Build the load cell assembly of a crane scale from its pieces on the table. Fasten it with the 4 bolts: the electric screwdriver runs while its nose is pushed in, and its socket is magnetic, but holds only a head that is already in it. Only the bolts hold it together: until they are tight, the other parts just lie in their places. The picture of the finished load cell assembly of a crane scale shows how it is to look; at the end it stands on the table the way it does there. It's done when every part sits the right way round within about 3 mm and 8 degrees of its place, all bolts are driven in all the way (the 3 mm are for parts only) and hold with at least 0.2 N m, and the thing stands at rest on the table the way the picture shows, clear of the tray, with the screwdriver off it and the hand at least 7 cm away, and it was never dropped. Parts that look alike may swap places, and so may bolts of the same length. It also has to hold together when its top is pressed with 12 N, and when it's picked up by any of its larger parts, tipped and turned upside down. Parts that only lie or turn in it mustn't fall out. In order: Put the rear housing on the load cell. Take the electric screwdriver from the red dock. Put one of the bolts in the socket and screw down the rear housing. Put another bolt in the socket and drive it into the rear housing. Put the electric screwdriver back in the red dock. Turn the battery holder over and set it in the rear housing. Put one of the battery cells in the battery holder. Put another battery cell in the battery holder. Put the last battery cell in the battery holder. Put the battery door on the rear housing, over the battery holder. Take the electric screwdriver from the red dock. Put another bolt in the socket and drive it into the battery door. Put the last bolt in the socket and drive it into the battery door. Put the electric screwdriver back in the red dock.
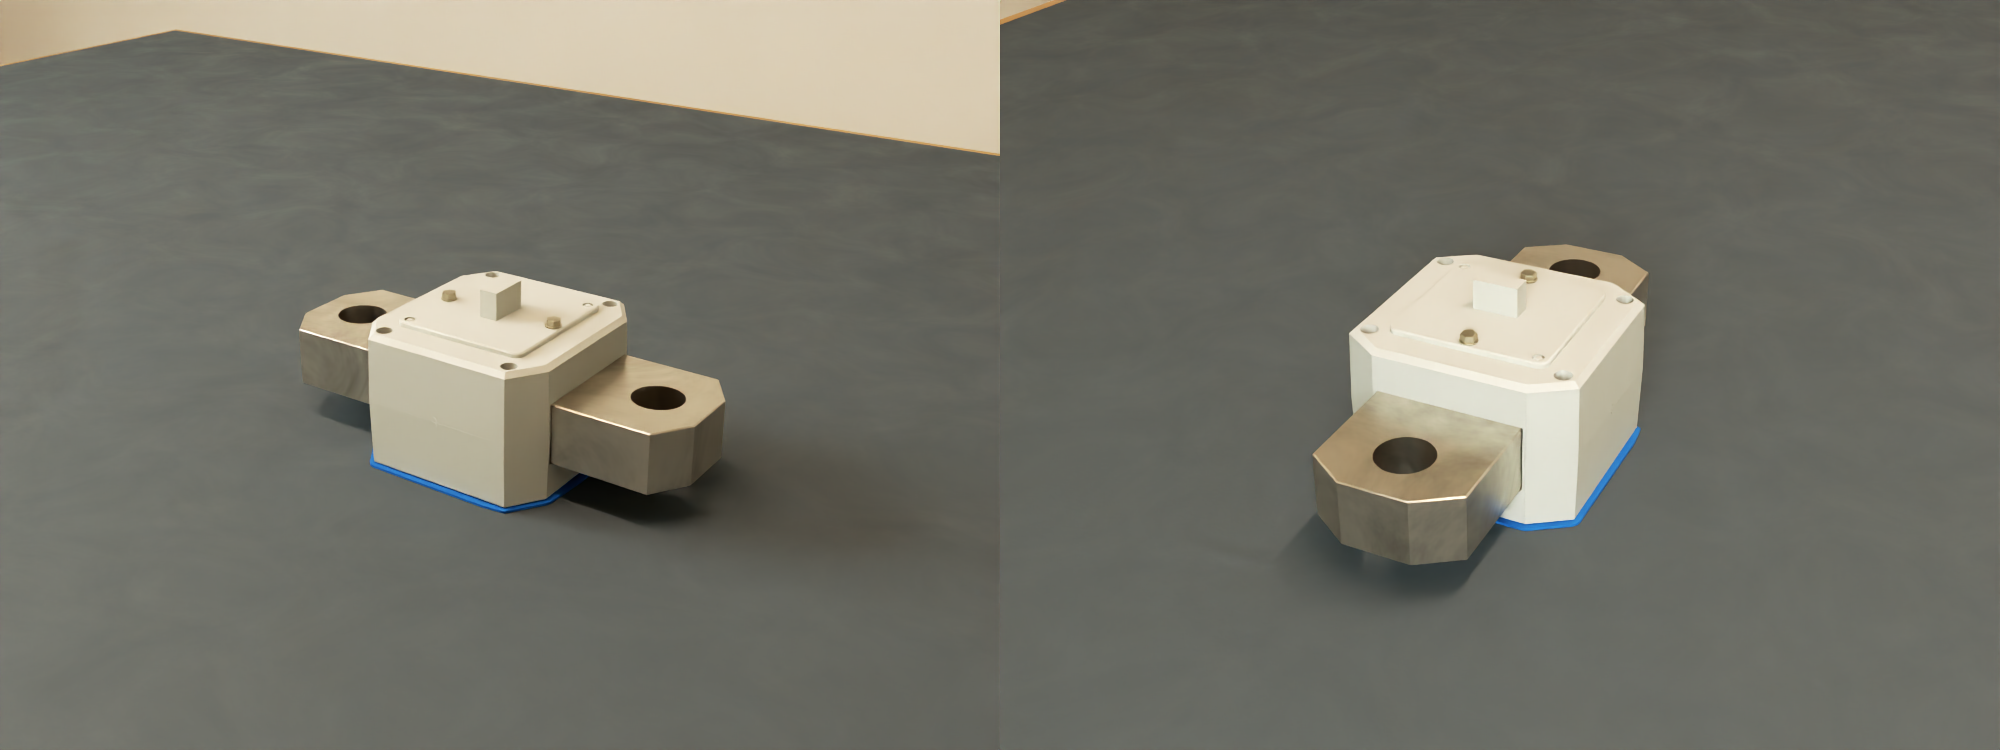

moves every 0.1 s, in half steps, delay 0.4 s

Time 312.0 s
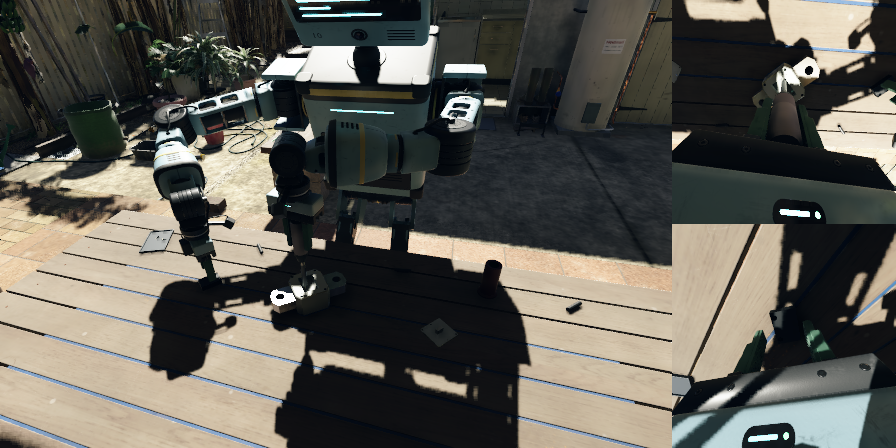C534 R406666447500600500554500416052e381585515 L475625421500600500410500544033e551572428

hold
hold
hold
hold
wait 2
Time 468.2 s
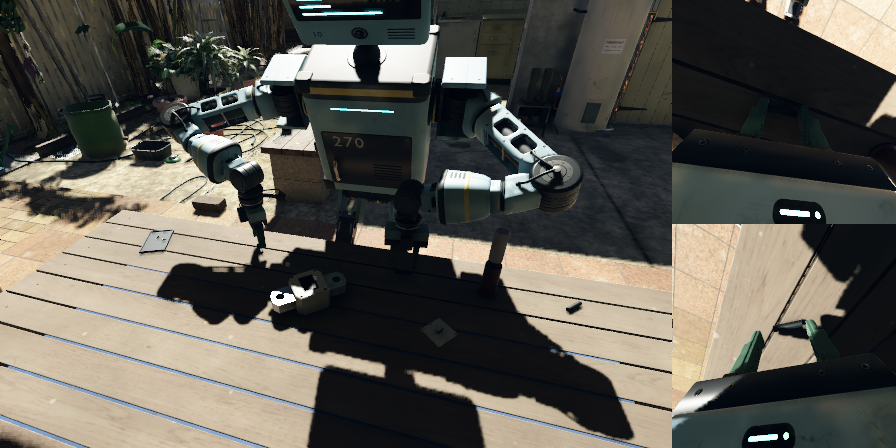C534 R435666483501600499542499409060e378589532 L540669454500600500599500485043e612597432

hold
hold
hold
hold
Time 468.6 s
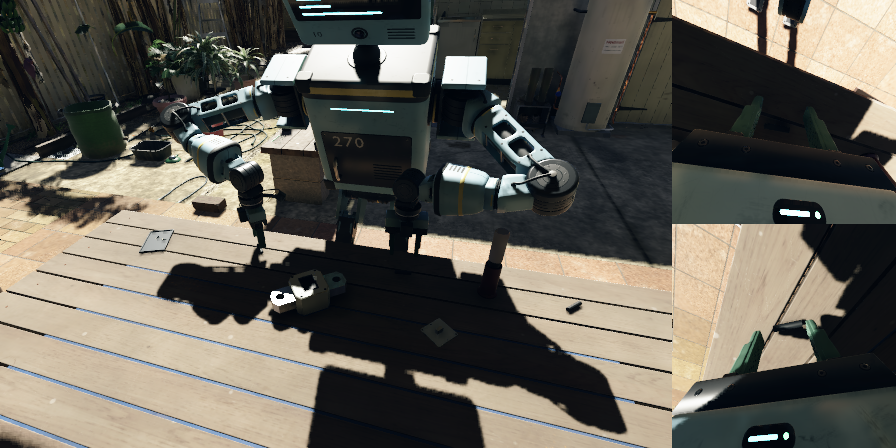C534 R434666483501600499542499409060e378589532 L541667463499600499599500485057e611600432

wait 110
L497504484
L494508464
L491510448501500498500
L491512440
L492516452
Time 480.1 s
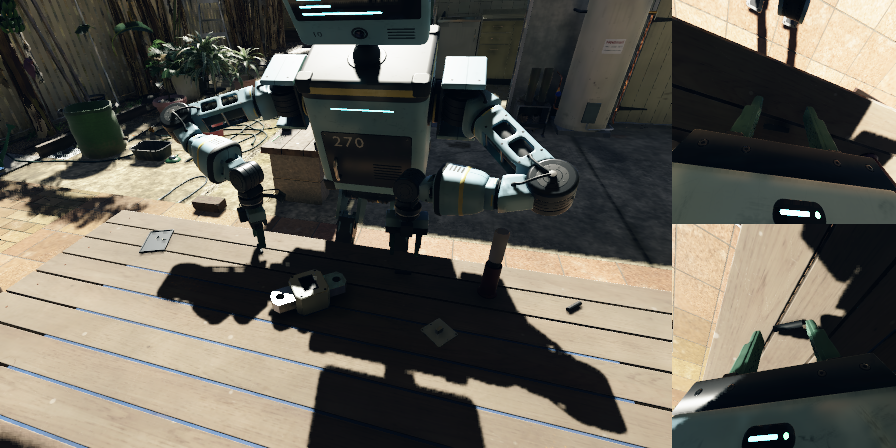C534 R434666483501600500542499409060e378589532 L542667463500600500599500485057e611599432

L497518474
L499512490
L499504496
hold
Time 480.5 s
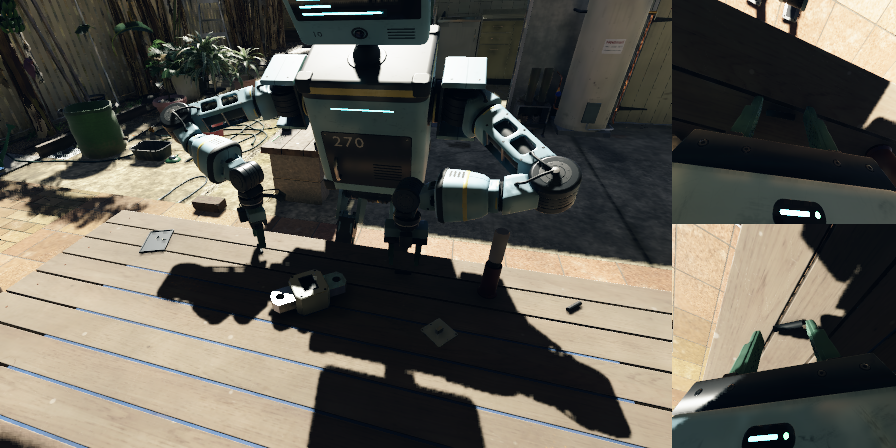C534 R434666483501600500542499409060e378589532 L540669452501600500599499485057e612598432

hold
hold
hold
hold
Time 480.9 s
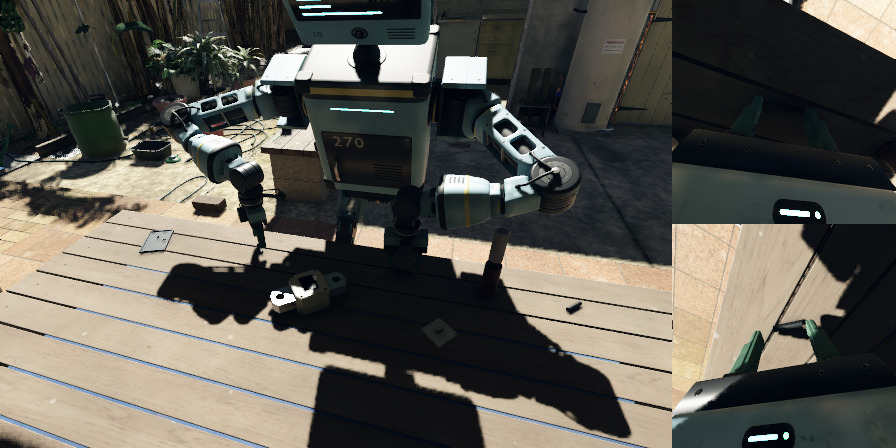C534 R434666483501600500542499409060e378589532 L539672450501600500599499485057e612598432

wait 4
L500500500500500500460
L500500500500500500460
L500500500500500500460
L500500500500500500490
L500500500500500500490
L500500500500500500490
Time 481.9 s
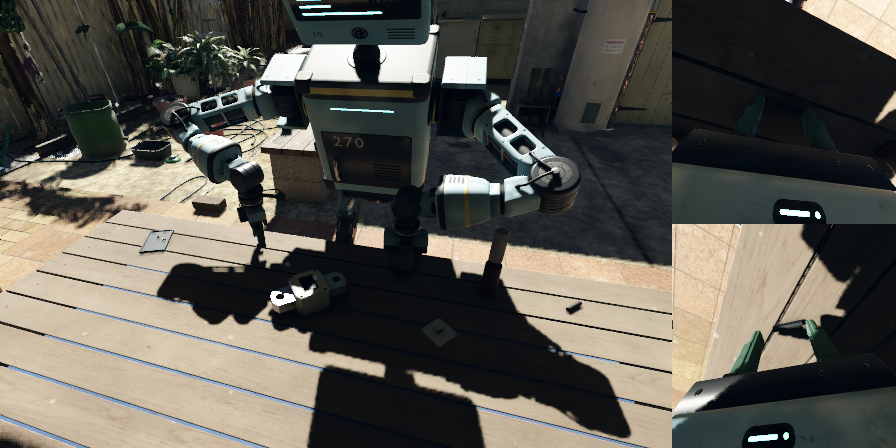C534 R434666483501600500542499409060e378589532 L539672450501600500599499485044e612598432

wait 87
L500496500
L493478498e494482493
L486454494
L474432489500494500500
L463424486500486500500
L449438483500468500500
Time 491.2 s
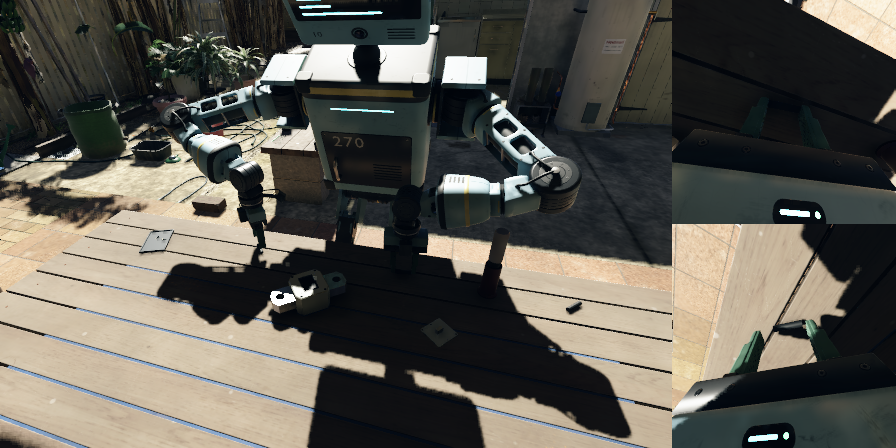C534 R434666483501600500542499409060e378589532 L539671450501600500599499485044e612598432

L438460481501450502500
L437478477501442502500
L439492478499442502500
L440498480499442502500e447506490
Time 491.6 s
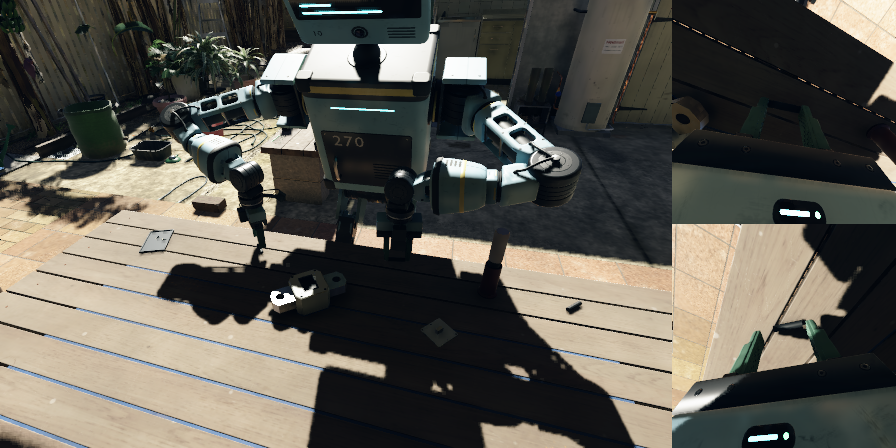C534 R434666483501600500542499409060e378589532 L533656447500600500600500493044e607591429

L440498480499440502500
L442496479499440502500
L442494479499442502500
L441496477498442501500
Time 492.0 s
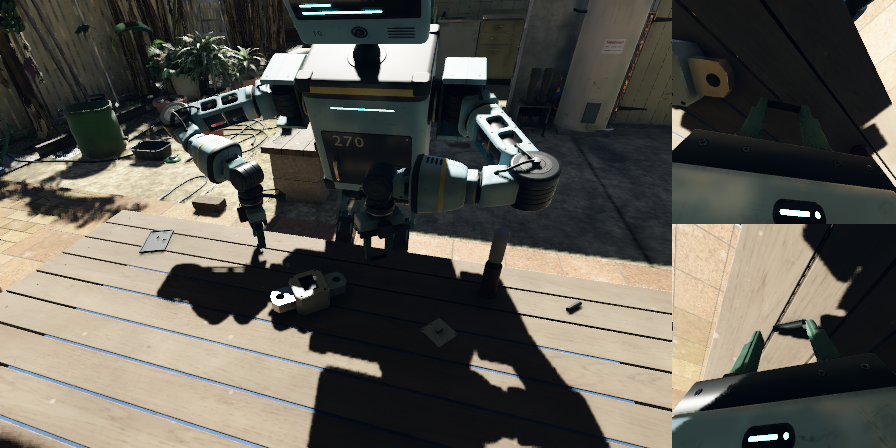C534 R435666483501600500542499409060e378589532 L519652442500600500594500535044e596592426

L441498477498442501500
L441500477499440502500
L443498475497440503500
L443498477496442501500
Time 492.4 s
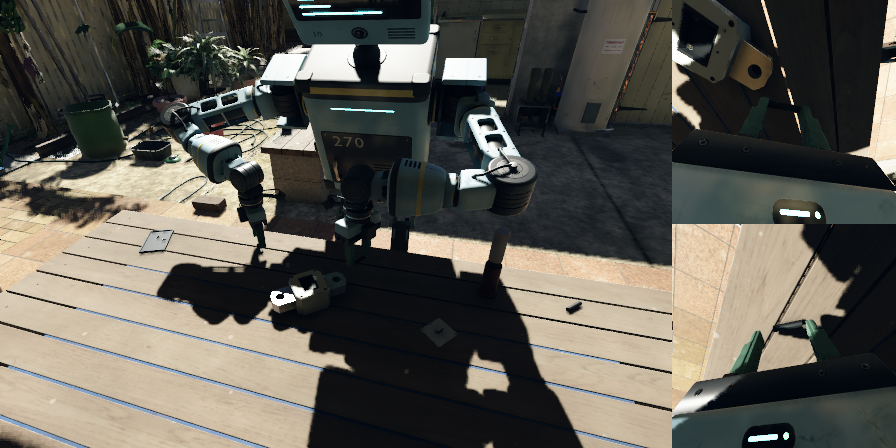C534 R435666483501600500542499409060e378589532 L506651438499600499569501572044e584593425

L440498480498442501500
L440500480498442501500
L442500479498442501500
L444502481498444501500
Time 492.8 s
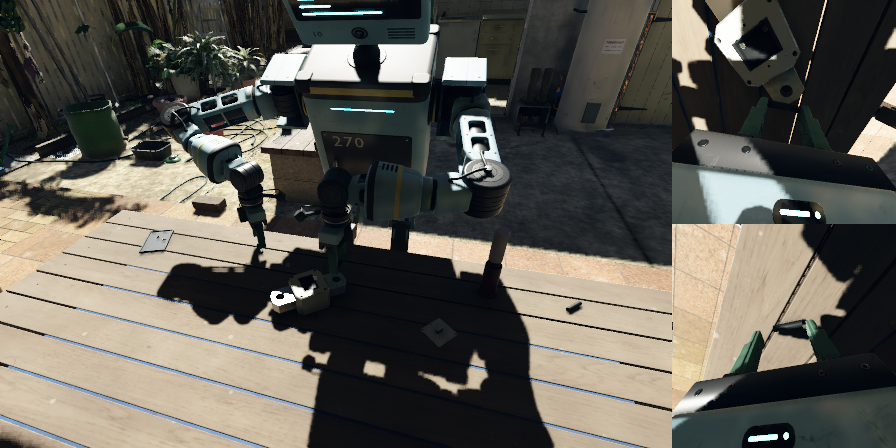C534 R435666483501600500542499409060e378589532 L492651432499600497525503597044e569595426

L449506482496446501500
L465516487496462501500
L482524495498480501500
L494518500500492500500
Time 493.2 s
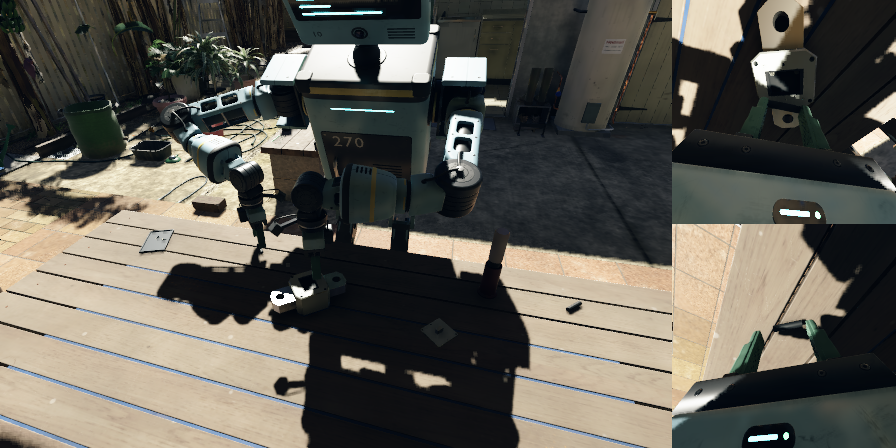C534 R434666483501600500542499409060e378589532 L480651428501600497486503599044e558596429

L500506500500498500500
L500500500
hold
hold
